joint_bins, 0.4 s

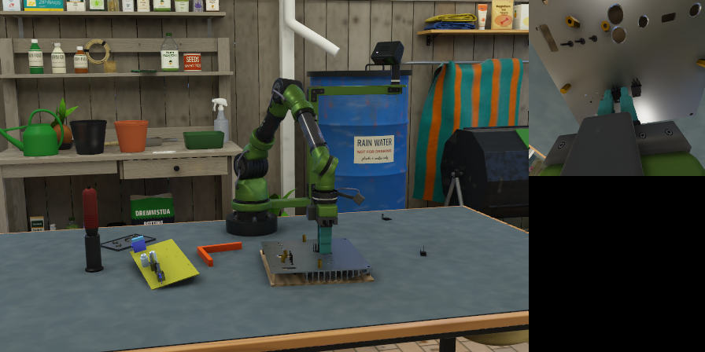R joints -26 35 -14 97 -5 59 87, 433 118 58, 0 0 -100, -100 9 0, 16. Camera 1863 -316 510, -97 19 -17, 19 98 -1

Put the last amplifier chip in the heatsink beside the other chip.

127 131 128 128 129 123 129 32
